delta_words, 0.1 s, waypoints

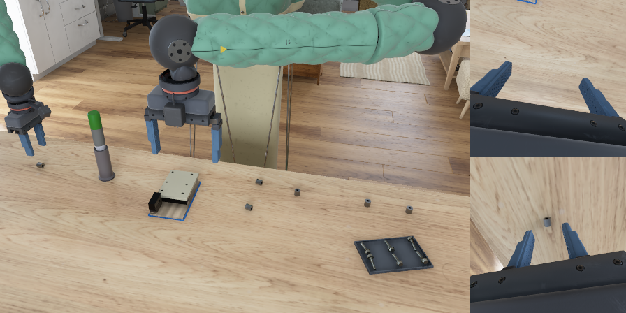R -579 644 1022, 0 100 0, -24 0 -97, 46. L -94 428 663, 0 100 0, 97 0 -25, 110. Base. Camera 721, 0 55 83, 100 0 0

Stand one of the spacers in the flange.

R left 2 down 9 away 2 cw 4 close 1 L right 1 B500500500
